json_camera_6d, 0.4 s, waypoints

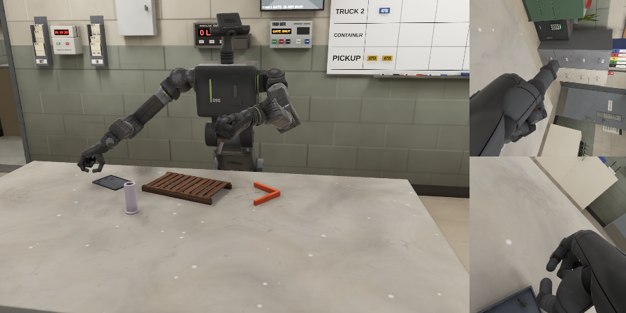R -592 68 1661, -14 94 30, -99 -11 -12, 3, tips 18 34 107, 18 60 108, 7 44 74, -10 40 66, -22 40 59. L -78 -120 1220, -96 -25 -16, 11 -81 58, 0, tips 68 -94 80, 21 -39 70, 5 -33 61, -11 -31 60, -28 -41 71. Base. Camera 618, -1 -95 -31
{"right": {"position": [-0.592, 0.068, 1.661], "rotation": [0.083, 0.316, -0.945, -0.986, -0.111, -0.124], "gripper": 0.003, "thumb": [0.018, 0.034, 0.107], "index": [0.018, 0.060, 0.108], "middle": [0.007, 0.044, 0.074], "ring": [-0.010, 0.040, 0.066], "little": [-0.022, 0.040, 0.059]}, "left": {"position": [-0.078, -0.120, 1.220], "rotation": [0.273, -0.533, -0.801, 0.111, -0.809, 0.577], "gripper": 0.000, "thumb": [0.068, -0.094, 0.080], "index": [0.021, -0.039, 0.070], "middle": [0.005, -0.033, 0.061], "ring": [-0.011, -0.031, 0.060], "little": [-0.028, -0.041, 0.071]}, "base": [0.000, 0.000, 0.000]}

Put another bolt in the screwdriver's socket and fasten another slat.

{"right": {"position": [-0.592, 0.068, 1.661], "rotation": [0.084, 0.316, -0.945, -0.986, -0.109, -0.124], "gripper": 0.003, "thumb": [0.018, 0.034, 0.107], "index": [0.018, 0.061, 0.108], "middle": [0.007, 0.044, 0.074], "ring": [-0.010, 0.040, 0.066], "little": [-0.021, 0.040, 0.059]}, "left": {"position": [-0.079, -0.120, 1.219], "rotation": [0.270, -0.525, -0.807, 0.109, -0.816, 0.568], "gripper": 0.000, "thumb": [0.065, -0.095, 0.080], "index": [0.022, -0.040, 0.065], "middle": [0.005, -0.036, 0.057], "ring": [-0.011, -0.034, 0.057], "little": [-0.028, -0.042, 0.070]}, "base": [-0.022, 0.040, -0.003]}
